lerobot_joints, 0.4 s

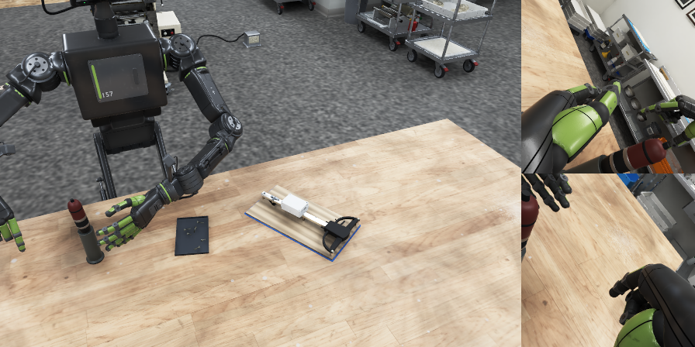R joints 47 53 -24 94 68 -81 -5, 541 -341 170, 0 0 -100, 91 42 0, 57, tips 15 -2 125, 15 96 126, 6 43 74, -10 41 66, -22 39 59. L joints 53 15 -55 70 112 -39 30, 542 -120 176, -41 -91 -9, -90 39 19, 23, tips 62 -92 84, 31 -124 114, 6 -136 118, -22 -136 107, -46 -110 96. Torso joints 361. Base. Camera 1400 -59 907, -72 31 -62, 38 92 1
{"right_j1.pos": 46.6, "right_j2.pos": 53.2, "right_j3.pos": -23.9, "right_j4.pos": 93.6, "right_j5.pos": 67.9, "right_j6.pos": -80.9, "right_j7.pos": -5.3, "right_grip.pos": 60, "right_thumb_x.pos": 15.0, "right_thumb_y.pos": -2.4, "right_thumb_z.pos": 124.7, "right_index_x.pos": 14.9, "right_index_y.pos": 96.3, "right_index_z.pos": 125.6, "right_middle_x.pos": 6.4, "right_middle_y.pos": 43.4, "right_middle_z.pos": 74.0, "right_ring_x.pos": -10.0, "right_ring_y.pos": 40.5, "right_ring_z.pos": 66.2, "right_little_x.pos": -21.6, "right_little_y.pos": 39.3, "right_little_z.pos": 59.2, "left_j1.pos": 52.8, "left_j2.pos": 14.7, "left_j3.pos": -54.9, "left_j4.pos": 70.3, "left_j5.pos": 112.4, "left_j6.pos": -39.5, "left_j7.pos": 30.0, "left_grip.pos": 24, "left_thumb_x.pos": 62.4, "left_thumb_y.pos": -92.3, "left_thumb_z.pos": 84.5, "left_index_x.pos": 31.3, "left_index_y.pos": -123.7, "left_index_z.pos": 113.5, "left_middle_x.pos": 5.9, "left_middle_y.pos": -136.2, "left_middle_z.pos": 117.9, "left_ring_x.pos": -21.7, "left_ring_y.pos": -135.6, "left_ring_z.pos": 107.4, "left_little_x.pos": -45.7, "left_little_y.pos": -110.1, "left_little_z.pos": 96.2, "t1.pos": 361.2, "forward.pos": 0.0, "left.pos": 0.0, "turn_left.pos": 0.0}

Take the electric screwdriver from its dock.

{"right_j1.pos": 46.8, "right_j2.pos": 53.1, "right_j3.pos": -24.0, "right_j4.pos": 93.7, "right_j5.pos": 67.8, "right_j6.pos": -81.0, "right_j7.pos": -5.1, "right_grip.pos": 60, "right_thumb_x.pos": 15.0, "right_thumb_y.pos": -2.4, "right_thumb_z.pos": 124.7, "right_index_x.pos": 15.0, "right_index_y.pos": 95.5, "right_index_z.pos": 125.6, "right_middle_x.pos": 5.7, "right_middle_y.pos": 43.5, "right_middle_z.pos": 73.8, "right_ring_x.pos": -10.0, "right_ring_y.pos": 40.7, "right_ring_z.pos": 65.8, "right_little_x.pos": -21.6, "right_little_y.pos": 39.4, "right_little_z.pos": 58.6, "left_j1.pos": 44.4, "left_j2.pos": -0.4, "left_j3.pos": -41.8, "left_j4.pos": 59.1, "left_j5.pos": 120.9, "left_j6.pos": -42.6, "left_j7.pos": 2.3, "left_grip.pos": 22, "left_thumb_x.pos": 61.6, "left_thumb_y.pos": -92.7, "left_thumb_z.pos": 84.1, "left_index_x.pos": 30.2, "left_index_y.pos": -120.4, "left_index_z.pos": 115.7, "left_middle_x.pos": 5.9, "left_middle_y.pos": -136.1, "left_middle_z.pos": 118.0, "left_ring_x.pos": -22.2, "left_ring_y.pos": -138.8, "left_ring_z.pos": 103.9, "left_little_x.pos": -45.8, "left_little_y.pos": -110.1, "left_little_z.pos": 96.2, "t1.pos": 361.2, "forward.pos": 0.0, "left.pos": 0.0, "turn_left.pos": 0.0}
